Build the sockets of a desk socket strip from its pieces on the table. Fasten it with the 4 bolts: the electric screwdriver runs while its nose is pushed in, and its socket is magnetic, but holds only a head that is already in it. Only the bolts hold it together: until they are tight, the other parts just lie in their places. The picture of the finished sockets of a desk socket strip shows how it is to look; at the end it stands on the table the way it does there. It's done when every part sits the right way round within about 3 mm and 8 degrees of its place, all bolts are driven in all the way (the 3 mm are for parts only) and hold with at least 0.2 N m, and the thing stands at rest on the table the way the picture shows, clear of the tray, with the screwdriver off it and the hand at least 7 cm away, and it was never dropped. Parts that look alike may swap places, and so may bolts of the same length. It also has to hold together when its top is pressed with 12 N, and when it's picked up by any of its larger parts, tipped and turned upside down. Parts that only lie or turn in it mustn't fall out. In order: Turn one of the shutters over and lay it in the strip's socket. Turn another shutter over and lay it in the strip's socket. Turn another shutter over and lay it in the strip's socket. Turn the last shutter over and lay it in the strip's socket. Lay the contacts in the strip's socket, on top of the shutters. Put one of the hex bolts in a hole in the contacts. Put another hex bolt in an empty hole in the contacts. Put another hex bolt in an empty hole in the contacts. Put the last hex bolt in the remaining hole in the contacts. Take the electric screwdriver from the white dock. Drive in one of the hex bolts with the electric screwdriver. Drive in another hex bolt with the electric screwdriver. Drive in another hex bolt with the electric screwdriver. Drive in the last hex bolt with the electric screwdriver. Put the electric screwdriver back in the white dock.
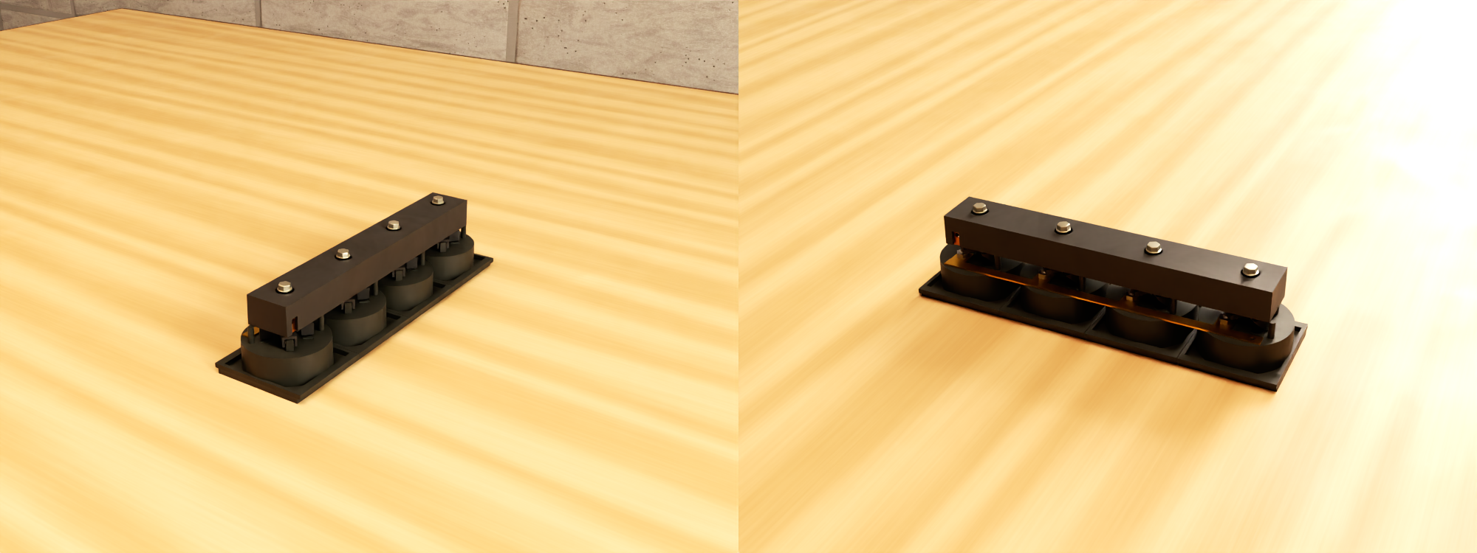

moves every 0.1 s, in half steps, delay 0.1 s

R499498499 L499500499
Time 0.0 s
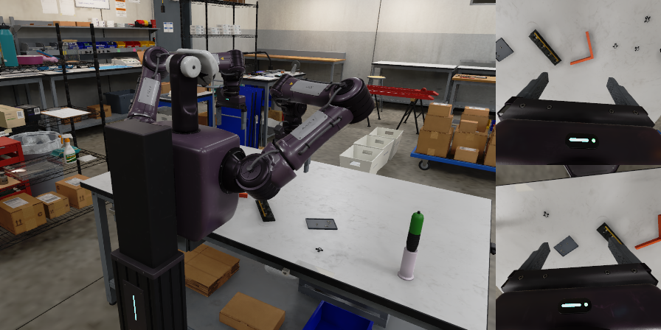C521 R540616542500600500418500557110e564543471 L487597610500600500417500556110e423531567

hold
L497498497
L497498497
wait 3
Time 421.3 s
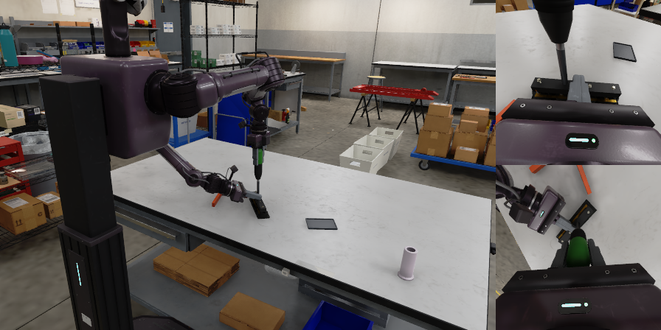C521 R516635602501600497557502582034e517536536 L519670595592535515517500401000e399597599

R503508494503500500500
R503508497
hold
hold
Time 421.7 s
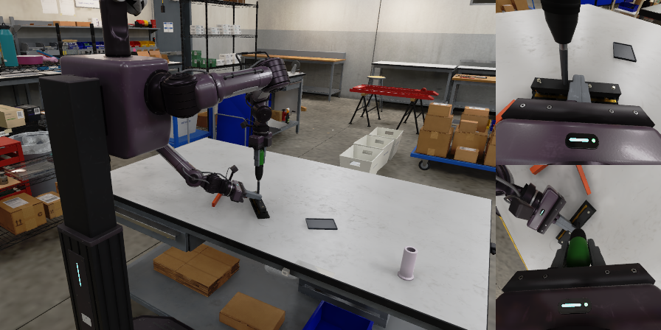C521 R517635601499600500557500582034e520536532 L520670595592535515516500401000e399597599

R502510496
hold
R500508497
hold
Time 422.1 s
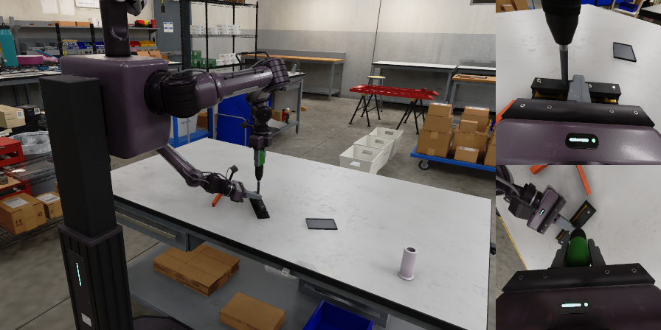C521 R517635601499600501557500582034e520536532 L520670595592535515516500401000e399597599

hold
hold
R501508499
hold
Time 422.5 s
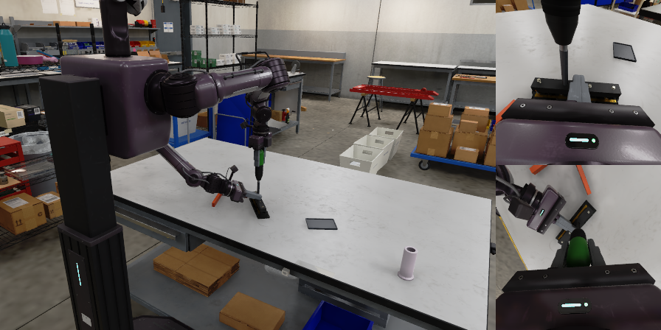C521 R517635601499600501557500582034e520536532 L520670595592535515516500401000e399597599

hold
hold
hold
R501508499
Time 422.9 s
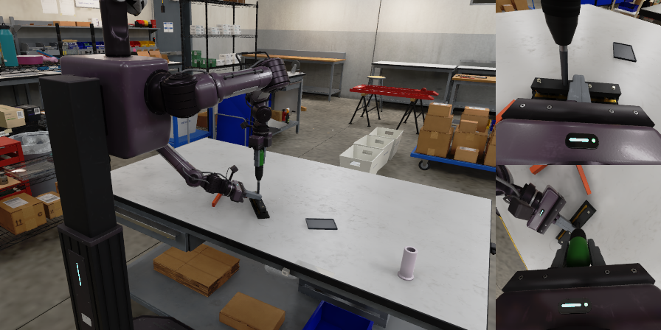C521 R517635601499600500557500582034e520536532 L520670595592535515516500401000e399597599

R501510499
hold
R500508497
hold
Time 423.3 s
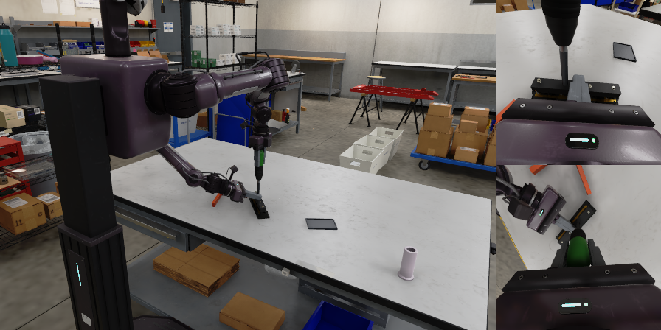C521 R517635601499600500557500582034e520536533 L520670595592535515516500401000e399597599

hold
R501510499
hold
hold
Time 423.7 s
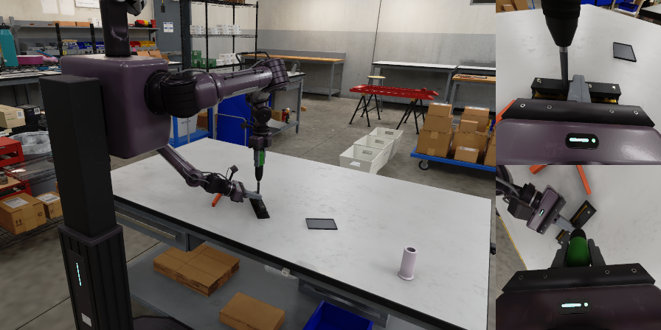C521 R517636601499600500557500582034e520536533 L520670595592535515516500401000e399597599

hold
R502508496
hold
hold
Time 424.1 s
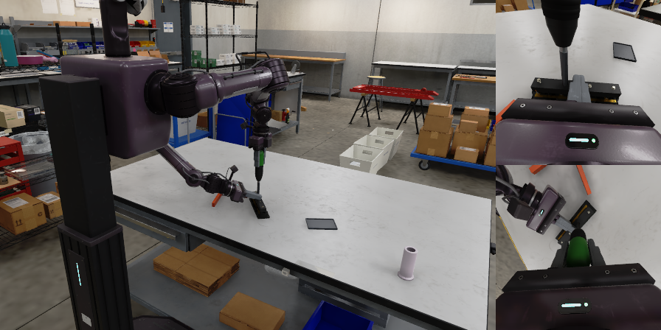C521 R517636601499600501556500583034e520536532 L520670595592535515516500401000e399597599

hold
hold
hold
hold
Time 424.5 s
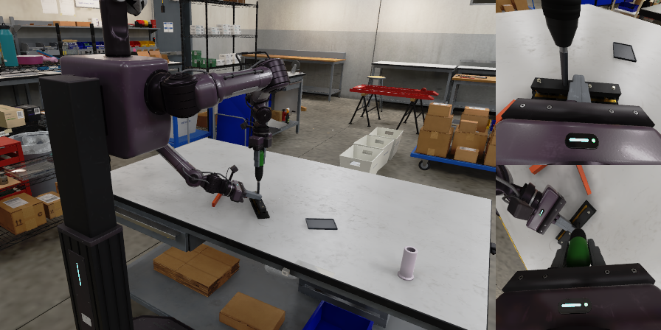C521 R517636601499600501557500582034e520536532 L520670595592535515516500401000e399597599

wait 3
R500500497
R500490497
R500480497
R501470499
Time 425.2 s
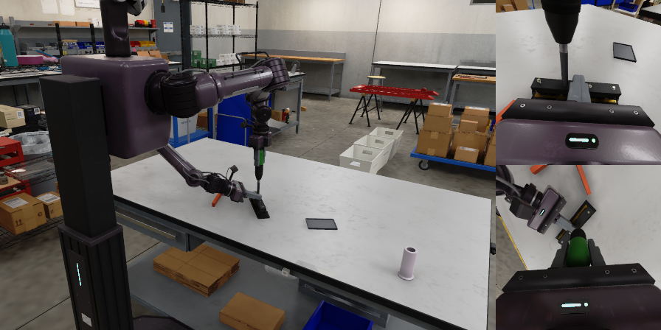C521 R517635601500600501556500583034e520536532 L520670595592535515516500401000e399597599

R501468507497500500500
R499480517494500503500
R501494534491500505500
R505504547490500507500
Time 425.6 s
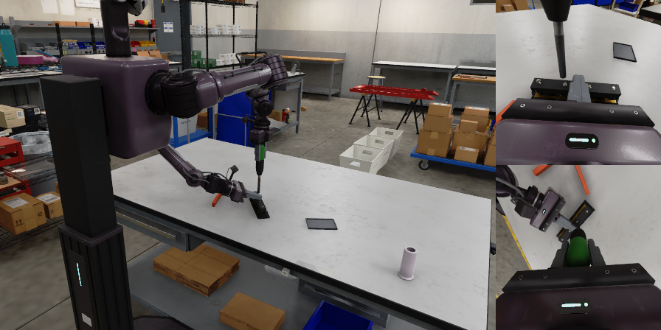C521 R518630604497600496557504582034e516534537 L520670595592535515517500401000e399597599

R506508554488500508500
R506508551488500508500e405534595
R504502543493500507500e405534580
R503494533497500503500
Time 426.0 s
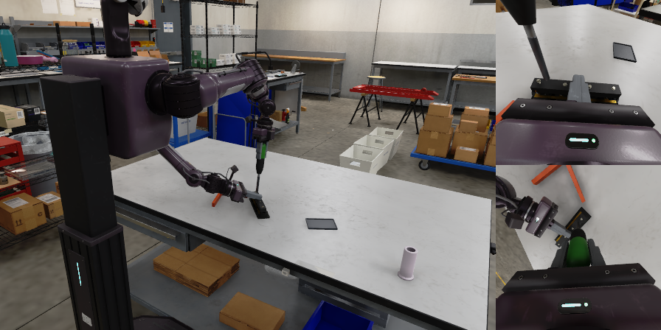C521 R519632614491599488556515582034e503539552 L520670595592535515516500401000e399597599

R501494516
hold
R500498494500500500500
R499498493
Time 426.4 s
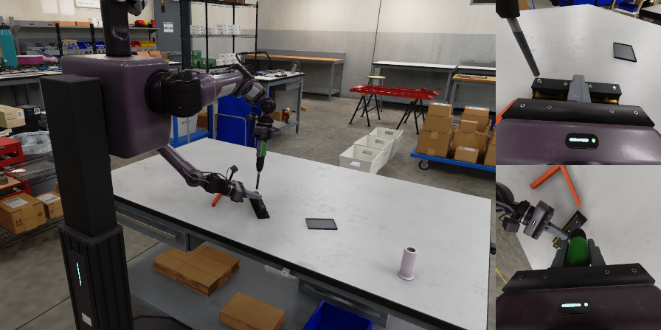C521 R520632618490599488556516582034e493544559 L520670595592535515517500401000e399597599

hold
hold
hold
hold
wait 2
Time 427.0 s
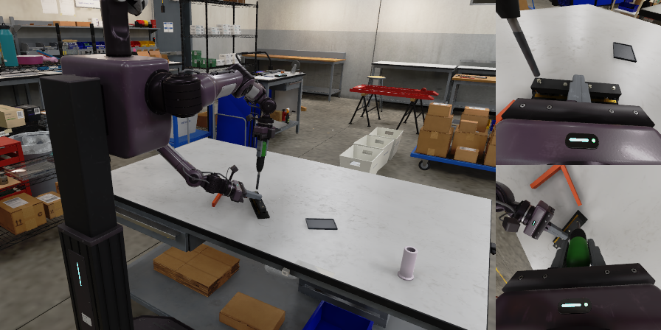C521 R520632618490599487556516582034e493544559 L520670595592535515516500401000e399597599

hold
hold
hold
hold
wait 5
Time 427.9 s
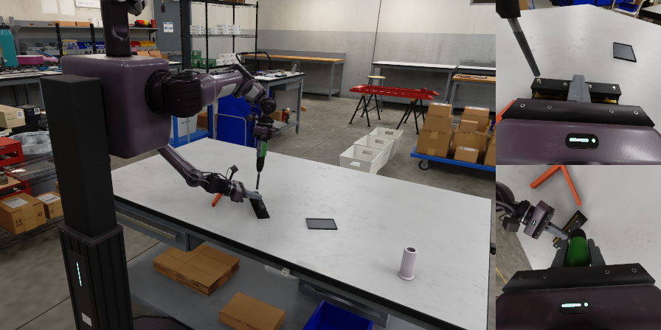C521 R520632618490599487556516582034e493544559 L520670595592535515516500401000e399597599

hold
hold
hold
hold
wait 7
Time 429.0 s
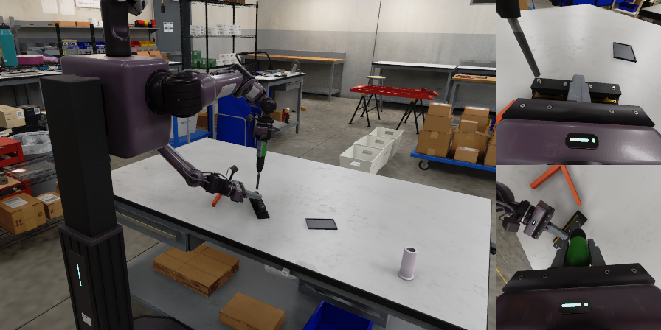C521 R520632618490599487556516582034e493544559 L520670595592535515516500401000e399597599

hold
hold
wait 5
R496502493
R493506493
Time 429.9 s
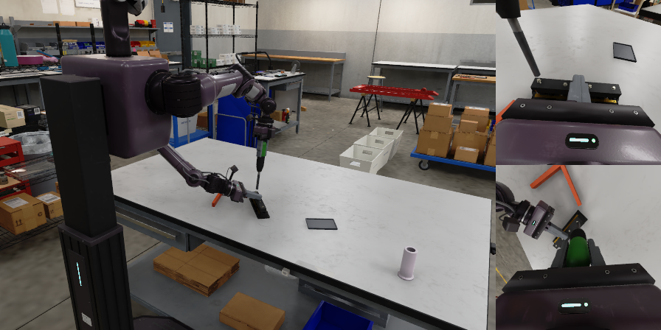C521 R520632618490599487556516582034e493544559 L520670595592535515516500401000e399597599

R493506493501500501500
R496508493
R496508493
R495508494
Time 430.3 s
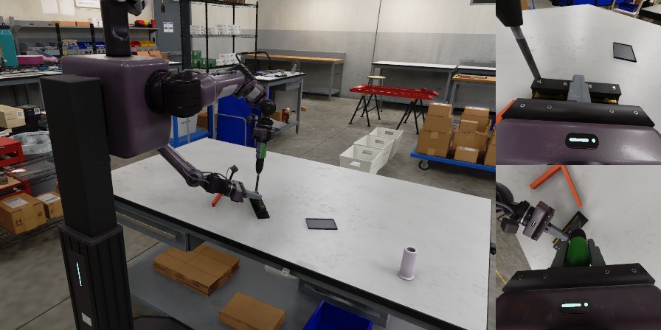C521 R519633617490599488556516582034e495544558 L520670595592535515516500401000e399597599

R495510494
R497510494
R495514488503502497500
R492510486507502493500
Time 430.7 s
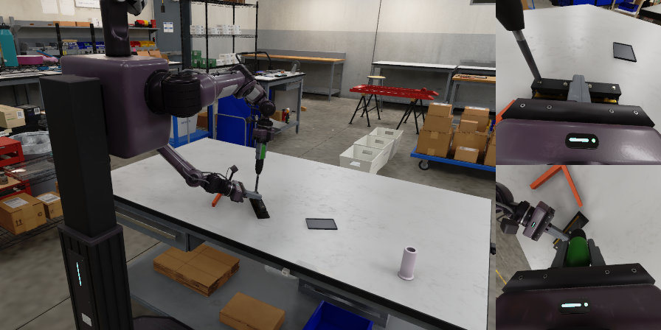C521 R519634617489599488555516582034e495544558 L520670595592535515516500401000e399597599

R488504481510500491500
R487506480513498491500
R487508482512500492500
R489508485510500493500
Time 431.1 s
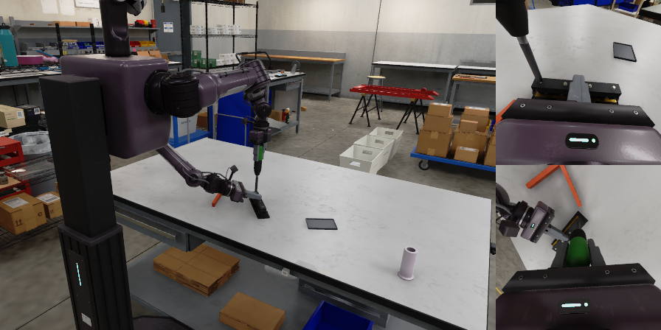C521 R516635614497600497556504583034e510538545 L519670595592535515517500401000e399597599

R492508491504500496500
hold
R499510499500500500500
R497510497
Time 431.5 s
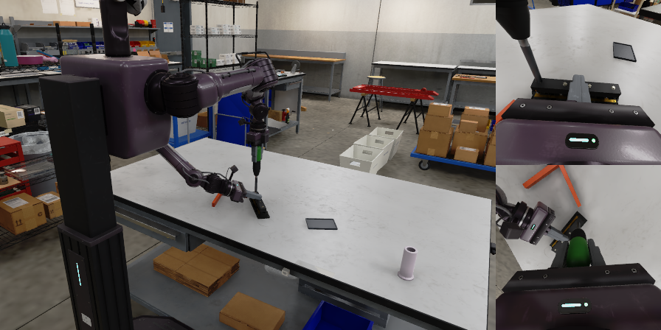C521 R515635612500600500557500582034e512537543 L520670595592535515516500401000e399597599

hold
hold
hold
hold
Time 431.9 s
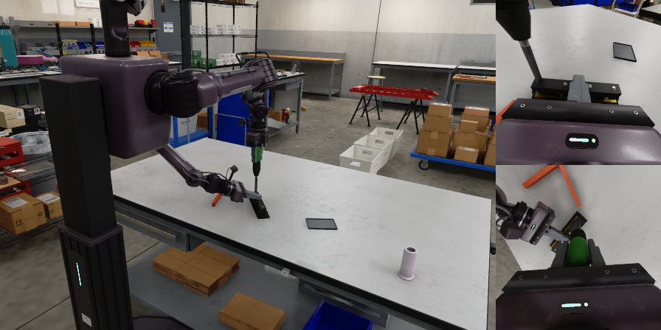C521 R515635612500600500557500582034e512537543 L520670595592535515517500401000e399597599

hold
hold
R497510497
hold
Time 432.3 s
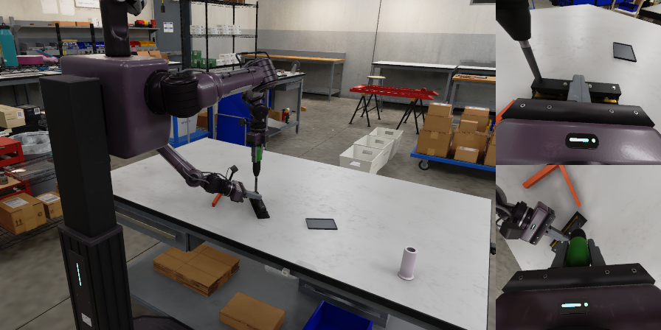C521 R515635612500600500557500582034e512537543 L520670595592535515517500401000e399597599

R497508497
hold
hold
hold
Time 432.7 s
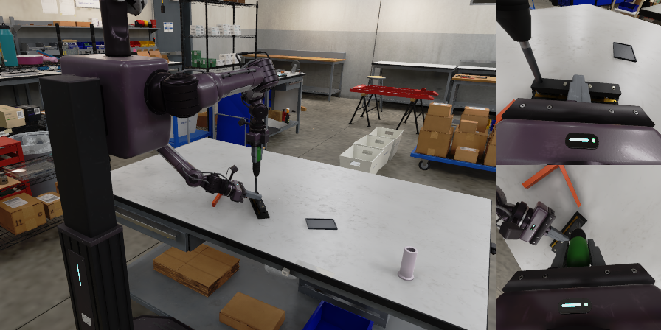C521 R515635612500600501557499582034e512537543 L520670595592535515517500401000e399597599

hold
hold
R499510499
hold
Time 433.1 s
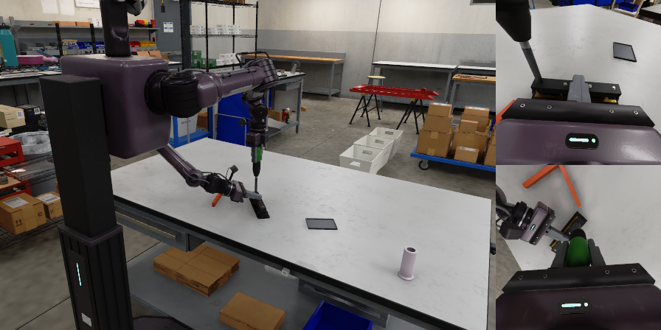C521 R515635612500600501557499582034e512537543 L520670595592535515517500401000e399597599

hold
R499510496
hold
R499508499
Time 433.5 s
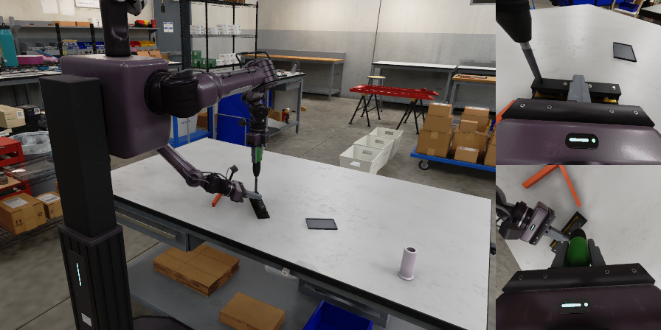C521 R515635612500600501557500582034e513537543 L520670595592535515516500401000e399597599

R499508499
hold
hold
hold
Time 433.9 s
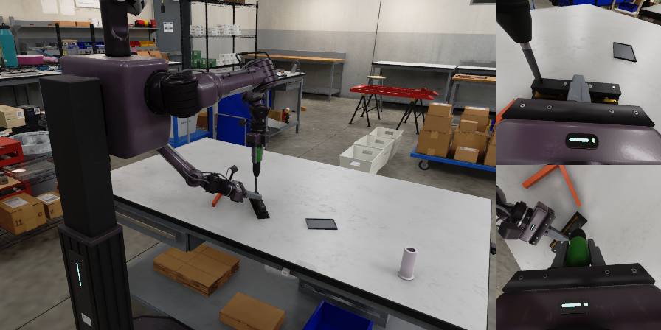C521 R515635612500600500556500583034e512537543 L520670595592535515516500401000e399597599

hold
hold
hold
hold
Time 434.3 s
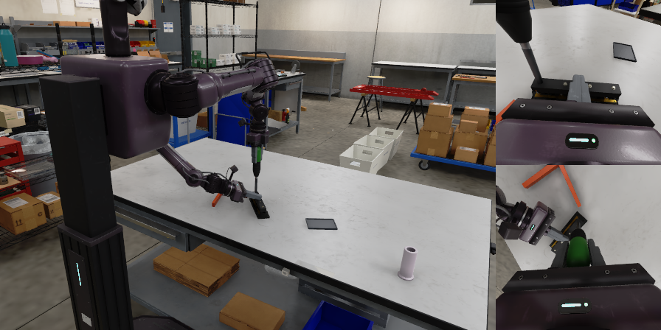C521 R515635612500600500557500582034e512537543 L520670595592535515516500401000e399597599

hold
hold
hold
R499506499
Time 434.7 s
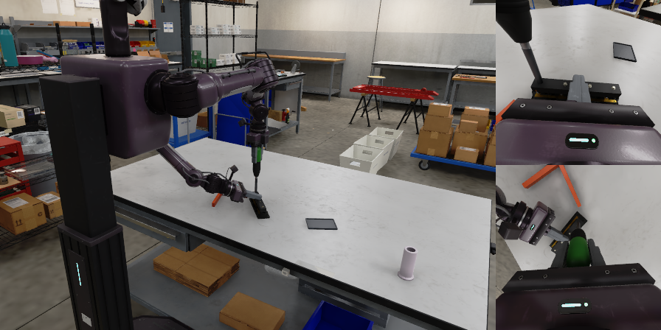C521 R515635612500600500557500582034e512537543 L520670595592535515516500401000e399597599

R497500497
R499490499
R499476499
R500460500
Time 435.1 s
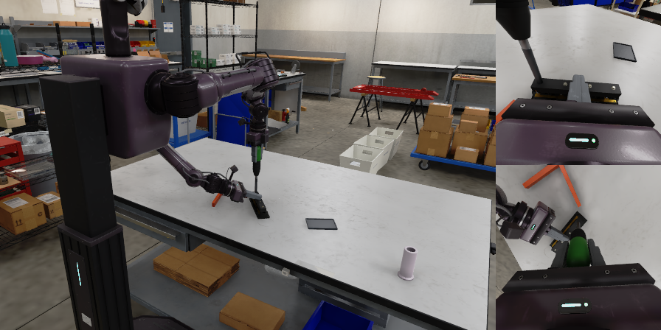C521 R515634612500600500556500583034e513536542 L520670595592535515516500401000e399597599

R499450499
R496450498
R496456498
R499464499 L493514498
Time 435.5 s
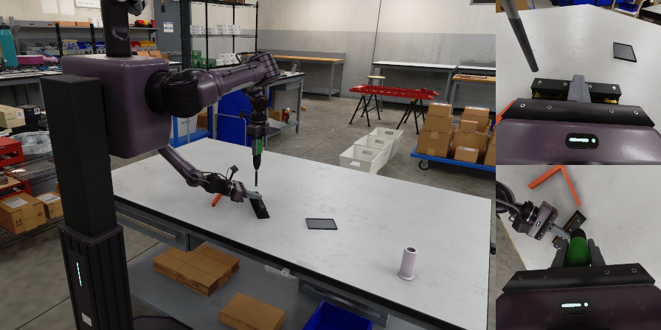C521 R515625612500600500557500583034e513532541 L520670595592535515517500401000e399597599

R499474499 L493510498
R499484499 L492502497
R499492499 L489492497
L483478496500500503540
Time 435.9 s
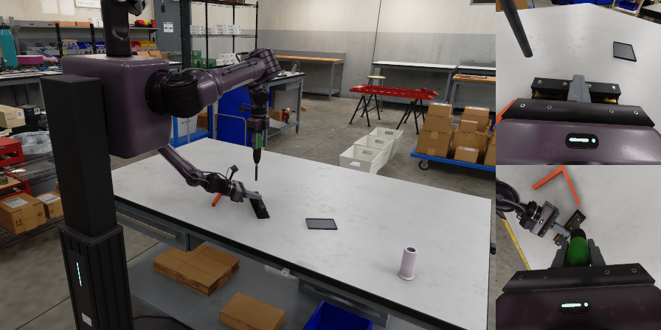C521 R515620612500600500557500582034e513529540 L519670595592536515516500401000e399596600

L472464496500500500540
L456458494500500500540
L441454489500500500540
L433452489500500500540
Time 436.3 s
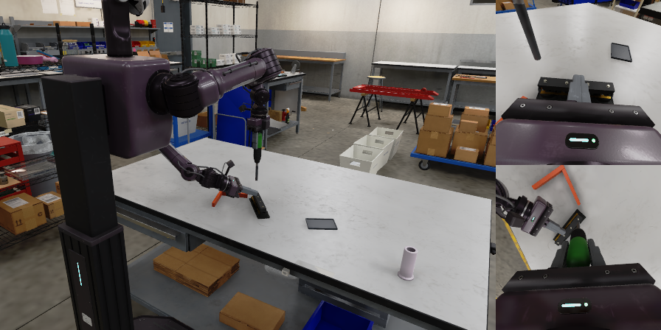C521 R515620612500600500557500582034e513529540 L512663594591538515517500401003e390591610

L430454491500500500540
L431458490500500500540
L438462489501500499540e462474530
L452470490501500499540
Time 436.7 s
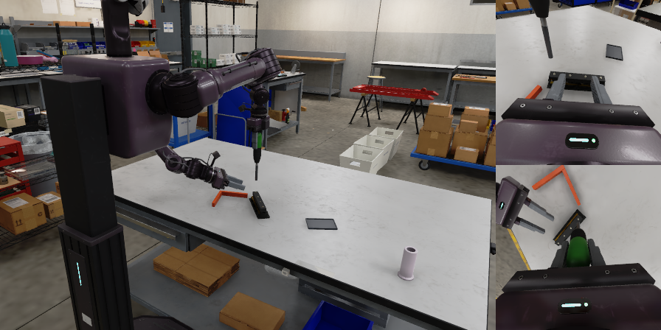C521 R515620612500600500557500582034e513529540 L499654592591538515517500401054e381587617

L468480492500500500537
L479488495
hold
hold
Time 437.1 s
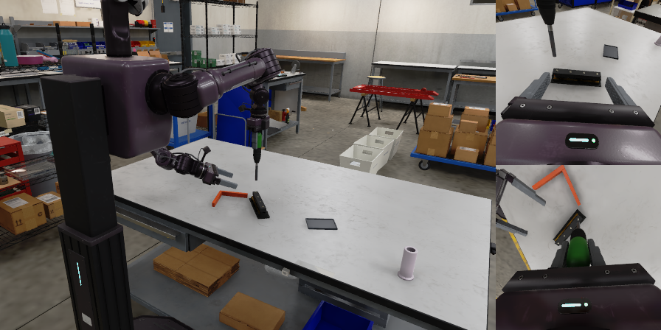C521 R515620612500600500557500582034e513529540 L491649591591538516517500401105e375584621

hold
L497498497
L497498497
hold
hold
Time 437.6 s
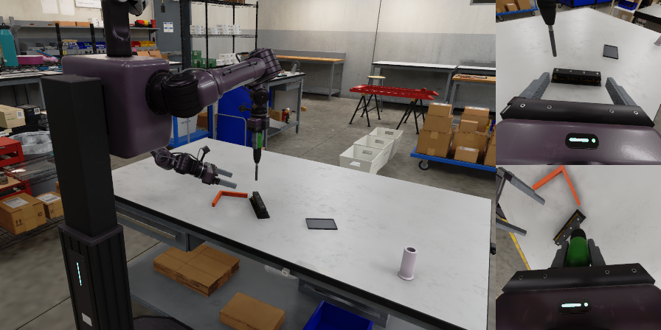C521 R515620612500600500557500582034e513529540 L491649591591538516517500401105e375584621

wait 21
B500495500
B500483500
B500469500
B500458500
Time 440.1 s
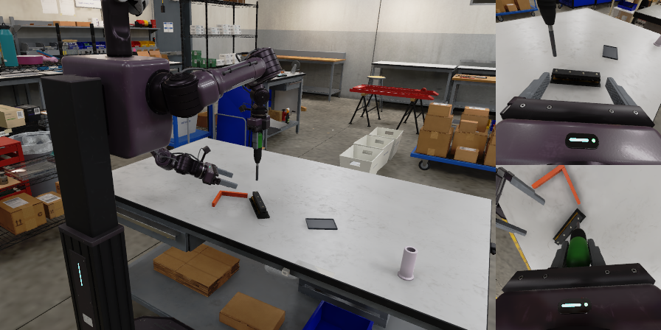C521 R517620611500600500556500583034e518529536 L493649589591538515517500401105e381584617

B500450500
B500447500
B500449500
B500455500
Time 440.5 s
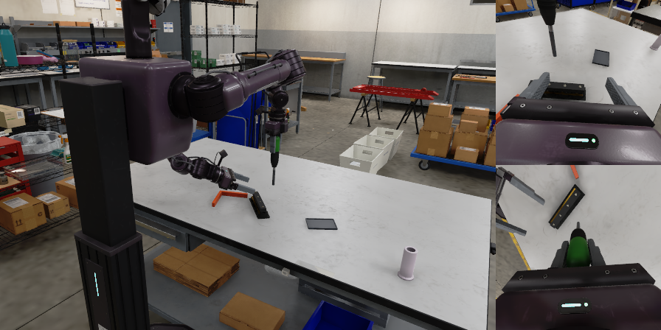C521 R536620598499600500557500582034e533529526 L511649577591538516517500401105e395584607

B500464500
B500476500
hold
hold
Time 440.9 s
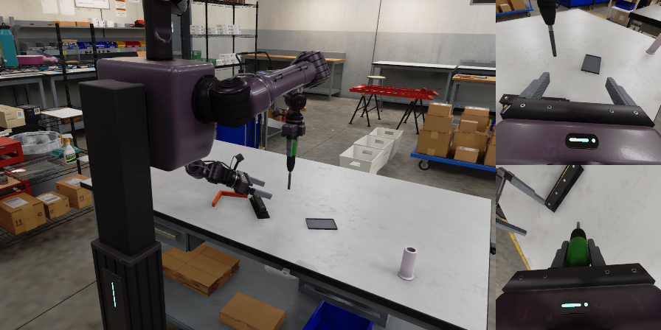C521 R549620589499600501556500583034e546529517 L525649567591538516517501401105e409584598

hold
hold
hold
hold
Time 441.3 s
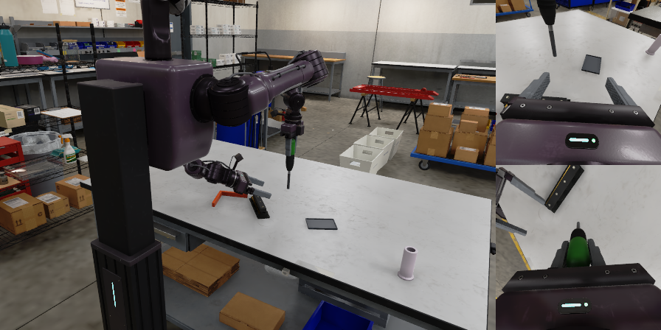C521 R547620590500600500556500583034e546529517 L523649569591538516517500401105e408584598

hold
hold
hold
hold
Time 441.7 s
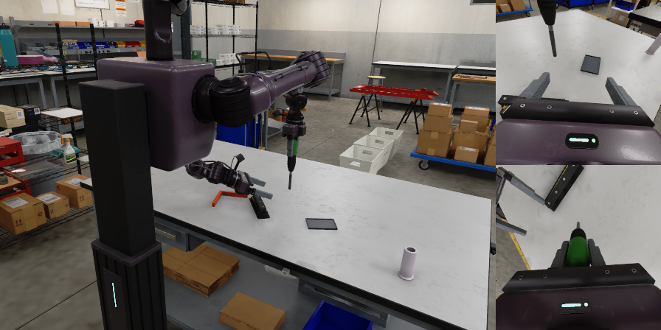C521 R549620589500600500557500582034e546529517 L524649568591538516517500401105e409584598

hold
hold
R502496493500502500500
R506496483500504500500
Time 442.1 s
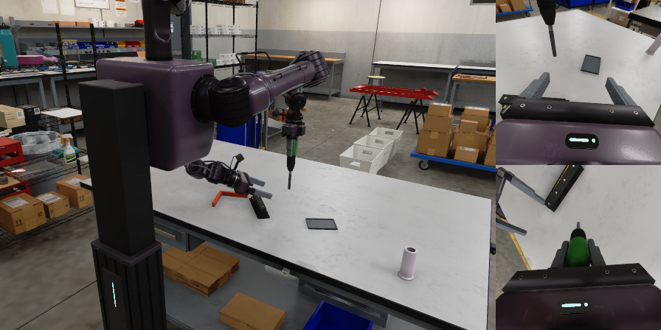C521 R548620589500600500557500582034e546529517 L524649568591538516517500401105e409584598

R517494471500508500500
R533492453500512500500
R545490437500516500500
R556488422500520500500
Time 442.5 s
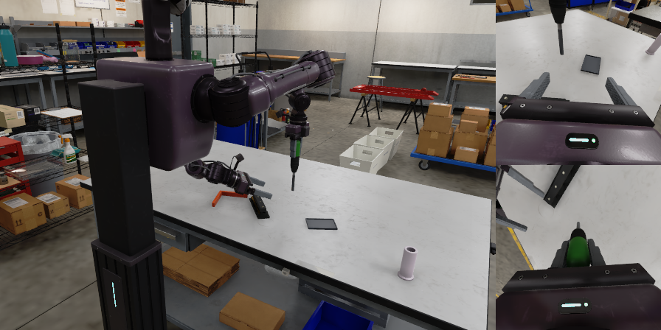C521 R553619584500600500561500579034e550528512 L524649568591538516517500401105e409584598

R559488416500522500500
R556490416500522500500
R553492419500522500500
R556492419500524500500
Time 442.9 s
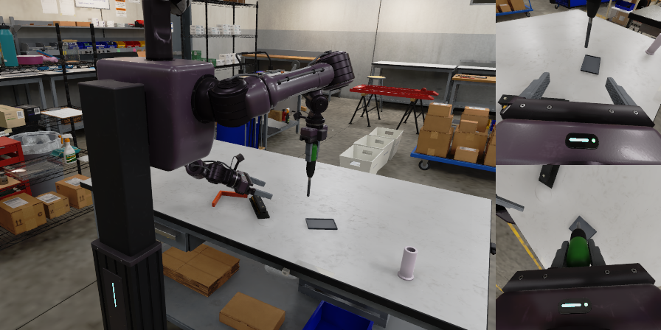C521 R566618566500600501573500568034e559528494 L524649568591538516517500401105e409584598

R556490416499524501500
R554490417499522499500
R556488416499522499500
R555488415500522500500e502502441
